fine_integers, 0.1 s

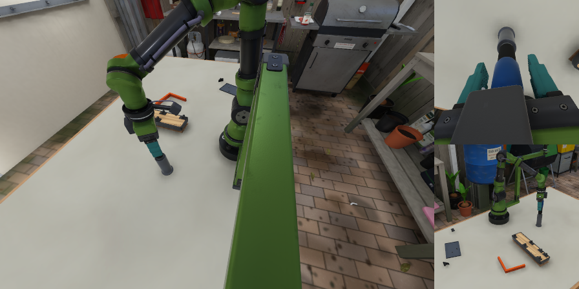R 258 189 173, 4 2 -100, 59 -81 1, 64. Camera -3 427 540, 14 -60 -78, -97 -23 0
25786,18899,17275,-29775,-9702,-782,6376

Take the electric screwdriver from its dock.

26302,19324,17174,-29761,-9705,-838,6376
